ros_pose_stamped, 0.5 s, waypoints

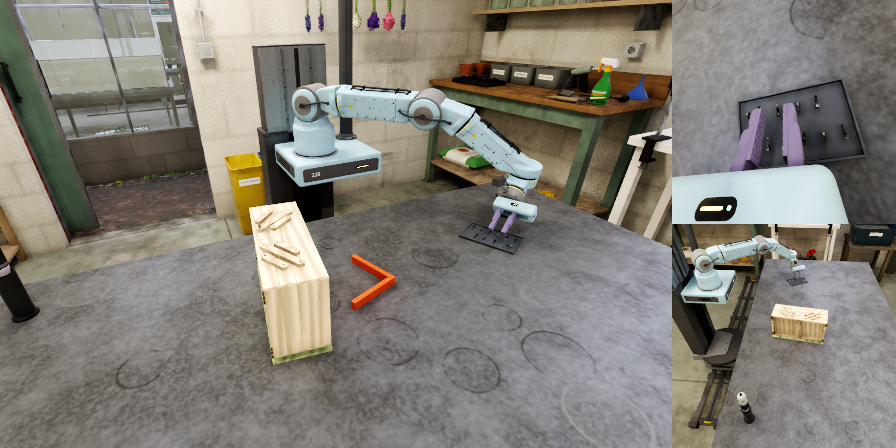R 666 284 41, 33 -76 -56, -92 -40 0, 21. Base. Camera 1268 -449 521, -81 35 -48, 41 91 -2
pose: {position: {x: 0.6657, y: 0.2836, z: 0.0406}, orientation: {x: 0.740, y: -0.484, z: 0.392, w: 0.255}}
gripper: {position: 0.0213}
base: {forward: 0.0000, left: 0.0000, turn_left: 0.000}

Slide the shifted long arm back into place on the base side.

pose: {position: {x: 0.6502, y: 0.1778, z: 0.1537}, orientation: {x: 0.598, y: -0.703, z: 0.249, w: 0.293}}
gripper: {position: 0.0221}
